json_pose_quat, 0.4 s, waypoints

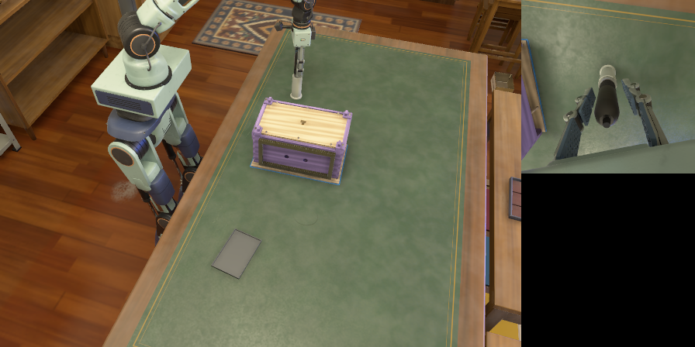R 428 406 906, 0 0 -100, -37 93 0, 54. Base. Camera 738 -1001 2000, -20 60 -77, 95 31 -1
{"arm": {"position": [0.428, 0.406, 0.906], "rotation": [0.000, -0.187, 0.982, -0.002], "gripper": 0.054}, "base": [0.000, 0.000, 0.000]}

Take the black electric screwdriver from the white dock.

{"arm": {"rotation": [0.001, -0.188, 0.982, -0.001], "gripper": 0.014}}
